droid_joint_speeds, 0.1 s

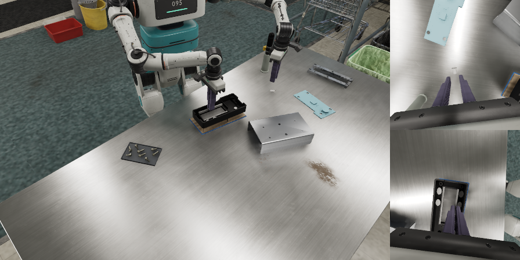R joints 71 6 -77 77 -111 95 -27, 474 16 833, 0 0 -100, -100 -7 0, 4. L joints 63 72 -69 103 81 -86 64, 423 402 846, 0 0 -100, 57 -82 0, 26. Torso joints 346. Base. Camera 1407 -530 1745, -64 32 -70, 44 90 1

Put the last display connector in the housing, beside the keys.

[-0.01, 0.00, -0.01, -0.01, -0.01, -0.02, -0.01, 1.00, 0.00, 0.00, 0.00, 0.00, 0.00, 0.00, 0.00, 0.79, 0.000, 0.000, 0.000, 0.00]
